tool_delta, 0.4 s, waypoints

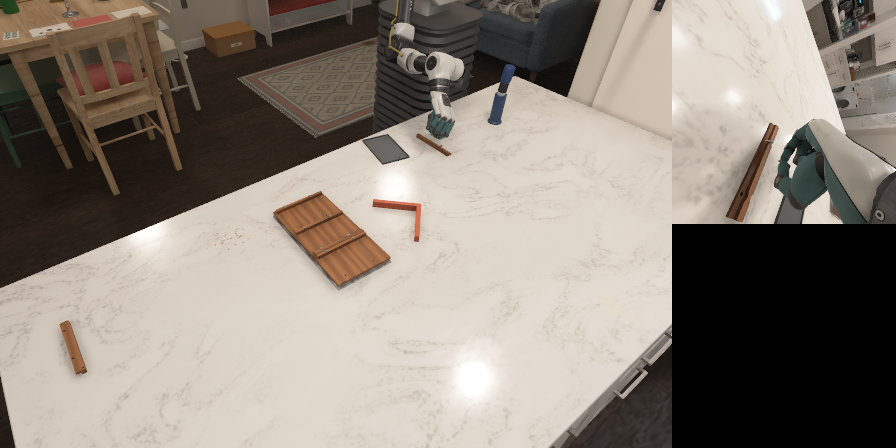R 299 793 1287, -41 90 -18, 48 5 -87, 0, tips 18 38 106, 19 51 108, 7 43 71, -10 40 64, -21 39 58. Base. Camera 832, -1 67 74, 100 1 0

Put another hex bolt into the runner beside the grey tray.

R508511494496495487500t500500500i500499499m500500500r500500500l500500500 B500500500
